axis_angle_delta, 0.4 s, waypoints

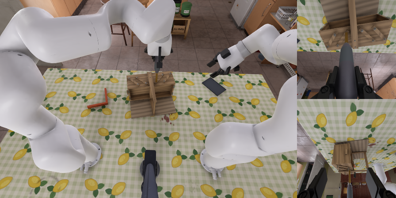R 480 -326 254, 0 57 -82, -100 -1 0, 75. L 460 -21 348, 32 1 -95, -3 100 0, 31. Camera -90 3 796, 55 2 -83, 4 -100 0

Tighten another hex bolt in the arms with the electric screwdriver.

right position: 0.0 0.0 0.0
left position: 0.0 0.1 -0.8; rotation: 0.66 0.72 -0.22 0.3; gripper: 0.1
